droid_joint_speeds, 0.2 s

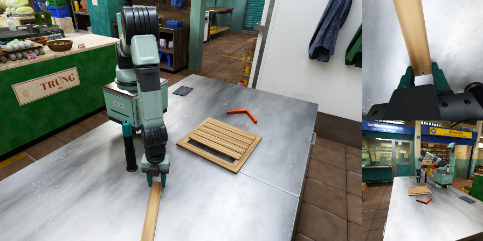R joints 38 57 1 111 -3 11 25, 342 -292 16, 1 -1 -100, -87 -50 -1, 39. Camera 711 -725 649, -45 72 -53, 84 54 2

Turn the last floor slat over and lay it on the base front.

[0.00, 0.02, 0.00, -0.02, 0.00, 0.00, 0.00, 0.43]
